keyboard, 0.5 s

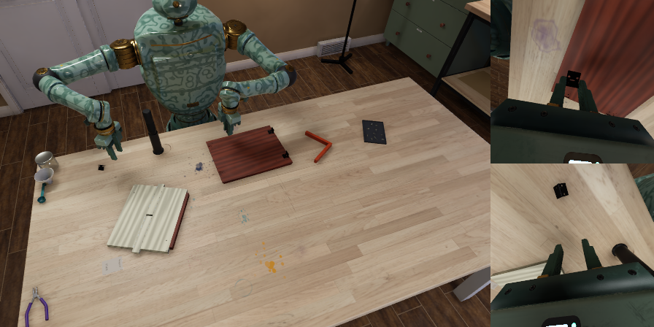R -522 924 893, 0 100 0, 20 0 98, 36. L -88 946 1044, -11 99 7, 51 11 -85, 23. Base. Camera 1030, -1 74 67, 100 1 0

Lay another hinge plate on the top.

L> a76 f17 s32 k4 e9 l5 x23
